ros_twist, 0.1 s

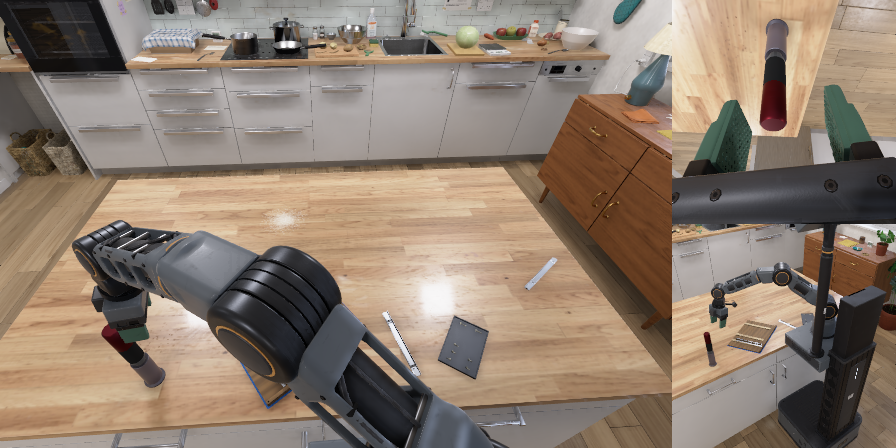R 378 510 281, -1 18 -98, -97 -26 -4, 62. Base. Camera 23 161 829, 73 -5 -68, -7 -100 0

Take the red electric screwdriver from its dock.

twist: {linear: {x: 0.031, y: 0.206, z: -0.025}, angular: {x: 0.14, y: 0.16, z: -0.76}}
gripper: {position: 0.062}
cmd_vel: {linear: {x: 0.000, y: 0.000}, angular: {z: 0.00}}
